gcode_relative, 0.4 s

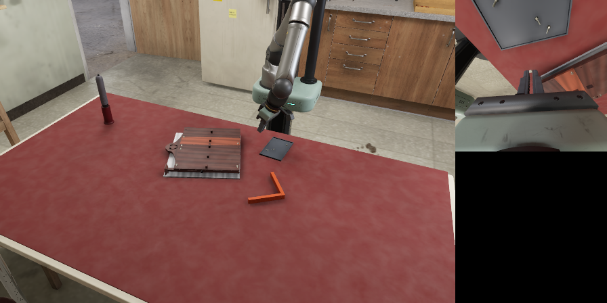R 471 71 830, -7 -35 -94, 97 -23 1, 6. Base. Camera 1688 443 1616, -75 -32 -58, -40 92 0

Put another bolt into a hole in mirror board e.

G91 G1 X15.0 Y-37.4 Z8.9 A15.2 B-4.1 C4.4 S0.1
